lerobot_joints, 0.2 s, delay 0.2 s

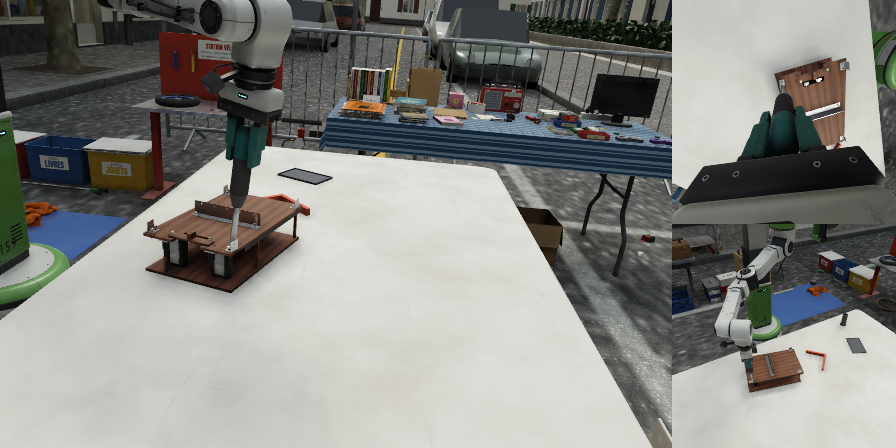R joints 62 80 -86 30 -99 93 76, 796 -436 1021, -14 8 -99, -94 30 16, 32. Torso joints 547. Base. Camera 1051 -1332 1266, -9 93 -36, 99 13 7
{"j1.pos": 61.9, "j2.pos": 80.0, "j3.pos": -85.7, "j4.pos": 30.1, "j5.pos": -99.3, "j6.pos": 92.8, "j7.pos": 76.1, "grip.pos": 34, "t1.pos": 546.8, "forward.pos": 0.0, "left.pos": 0.0, "turn_left.pos": 0.0}

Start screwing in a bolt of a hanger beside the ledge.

{"j1.pos": 62.0, "j2.pos": 79.9, "j3.pos": -85.7, "j4.pos": 30.2, "j5.pos": -99.3, "j6.pos": 92.7, "j7.pos": 76.2, "grip.pos": 0, "t1.pos": 546.7, "forward.pos": 0.0, "left.pos": 0.0, "turn_left.pos": 0.0}
